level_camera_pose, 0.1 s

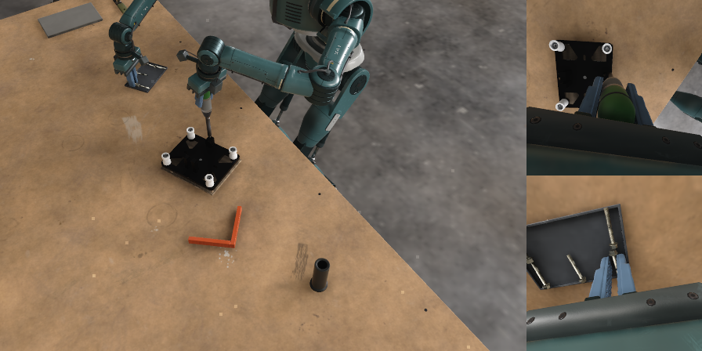R -472 1240 1417, 0 100 0, -35 0 -94, 9. L -175 1041 1113, -19 97 17, 66 0 75, 33. Base. Camera 1256, 0 78 62, 100 0 0
R382810604500600500465500406009 L456760528481597517566500575033 B500500500

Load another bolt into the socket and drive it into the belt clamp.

R382810604500600500465500406000 L456761528481597517566500575000
